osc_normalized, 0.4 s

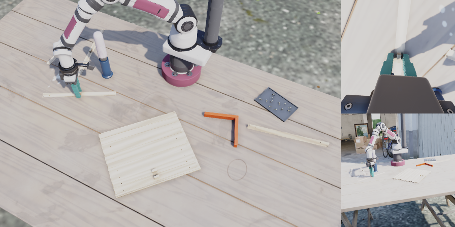R 305 -317 17, 0 0 -100, -87 -49 0, 19. Camera 862 392 1091, -49 -25 -83, -46 89 0

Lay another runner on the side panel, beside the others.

[0.001, 0.000, -0.004, 0.000, 0.000, 0.000, 1.00]
